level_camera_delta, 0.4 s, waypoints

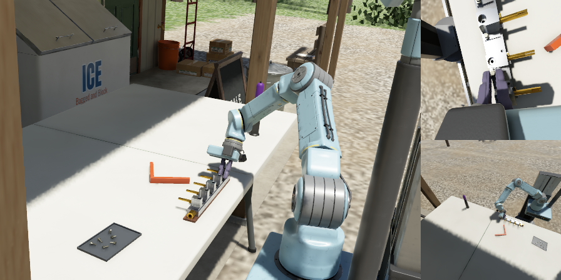R 104 671 1432, -21 83 -51, -92 0 39, 8. Base. Camera 720, 3 36 93, 100 -9 0

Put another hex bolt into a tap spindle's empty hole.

R500505500500500500492 B500500500
